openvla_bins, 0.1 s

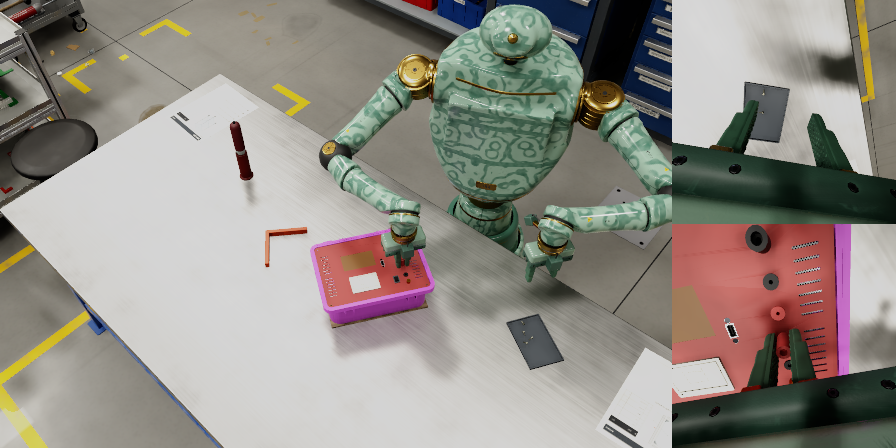R 184 106 1730, 6 63 77, 97 -22 11, 14. L 532 131 1616, 6 64 76, 98 -19 8, 56. Base. Camera 1521, -6 -64 -76

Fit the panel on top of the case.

128 129 129 128 128 128 15 128 128 128 128 128 128 129 128 128 128
